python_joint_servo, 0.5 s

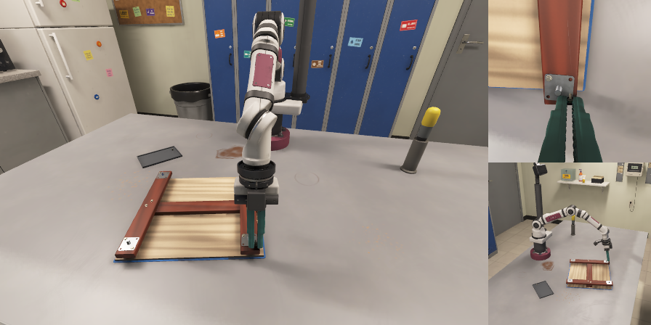R joints -8 59 66 -12 52 -22, 561 83 49, 19 5 -98, -25 97 0, 6. Camera 867 158 434, -81 -26 -52, -29 96 -2
arm.servo_j([-0.138, 1.025, 1.143, -0.208, 0.910, -0.378])
arm.gripper.move(0.006)

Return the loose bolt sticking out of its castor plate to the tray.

arm.servo_j([-0.175, 1.021, 1.153, -0.323, 0.899, -0.272])
arm.gripper.move(0.000)
